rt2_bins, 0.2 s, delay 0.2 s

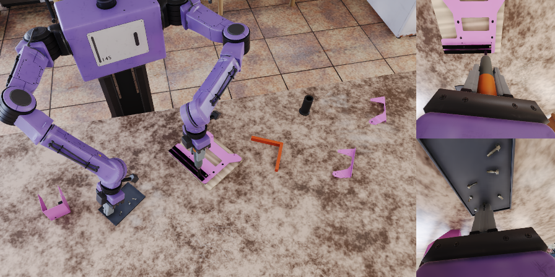R 557 -239 779, 13 -32 -94, 92 38 0, 2. L 565 109 949, 1 0 -100, 99 16 1, 30. Base. Camera 1151 -114 1932, -52 23 -82, 41 91 0

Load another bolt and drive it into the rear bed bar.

0 128 128 128 128 128 128 255 128 128 128 128 128 128 200 128 128 128
